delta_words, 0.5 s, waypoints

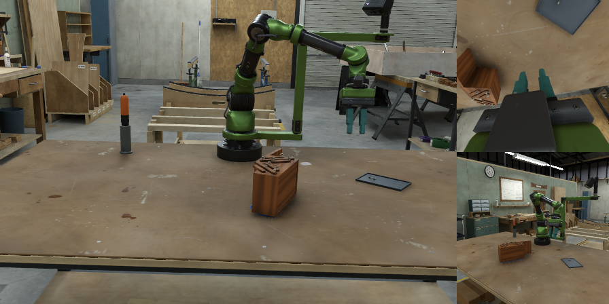R 391 290 1357, -1 96 -30, 100 -1 -5, 26. Camera 473, 1 26 97, 100 -3 0

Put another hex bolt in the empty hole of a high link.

R right 78 down 69 away 51 tipaway 19 cw 27 tipright 5
